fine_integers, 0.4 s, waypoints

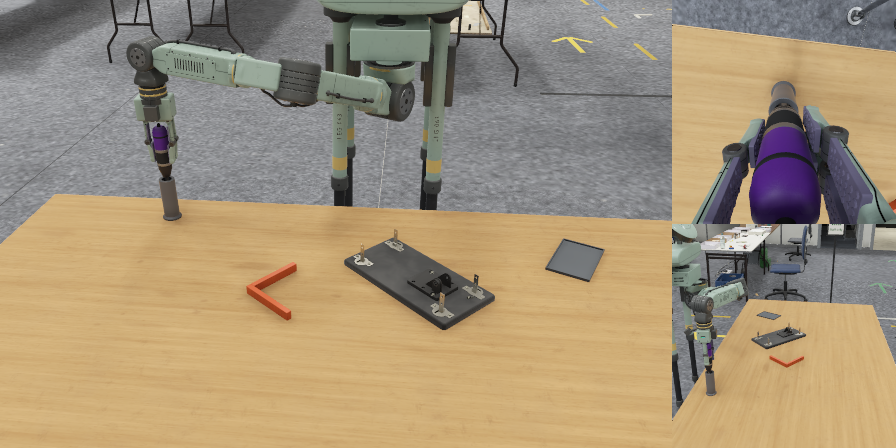R 444 -546 176, 1 0 -100, -9 100 0, 36. Base. Camera 1822 23 788, -86 -9 -50, -10 100 -1
44352,-54634,17614,-1449,31277,65,3556,0,0,0

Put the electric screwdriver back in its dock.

44546,-54697,17461,-1582,31315,124,2106,3,-33,0
